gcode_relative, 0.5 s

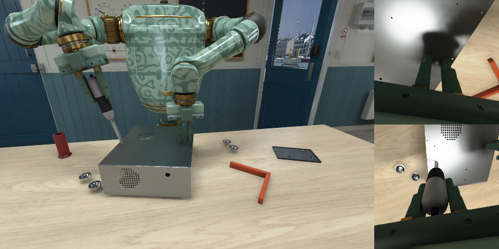R 468 -205 271, -1 25 -97, 0 97 25, 31. L 461 32 118, 0 -1 -100, -1 100 -1, 17. Base. Camera 981 -32 364, -93 13 -35, 14 99 -1

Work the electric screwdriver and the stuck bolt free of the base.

T1 G91 G1 X0.0 Y0.0 Z0.0 A0.0 B0.0 C0.0 S0.0
T2 G91 G1 X0.5 Y0.2 Z7.0 A0.0 B0.0 C0.0 S18.0
